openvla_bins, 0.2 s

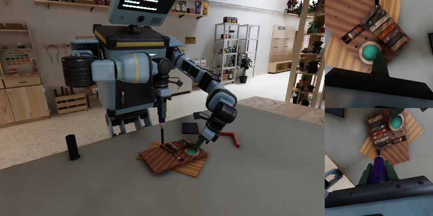R -3 25 816, 3 95 31, 39 28 -88, 34. L 155 173 826, -45 75 49, 44 -29 85, 0. Base. Camera 472, -3 -95 -31

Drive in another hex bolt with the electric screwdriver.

128 128 128 128 128 128 47 128 128 128 128 128 128 0 128 128 128
